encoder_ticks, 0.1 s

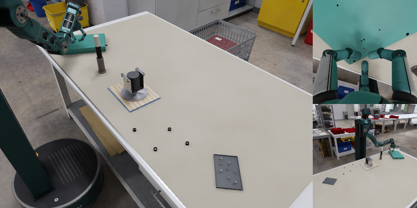R joints -41 36 85 29 -92 139, 437 377 78, 0 0 -100, 0 -100 0, 20, tips 0 -19 136, 16 9 136, -16 9 136. Torso joints 585. Base. Camera -44 -1052 813, 46 58 -67, 78 -62 1
1586,2457,3016,2383,999,3635,20,0,-19,136,16,9,136,-16,9,136,585,0,0,2048

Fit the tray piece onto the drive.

1584,2453,3007,2382,1011,3629,20,0,-19,136,16,9,136,-16,9,136,585,0,0,2048
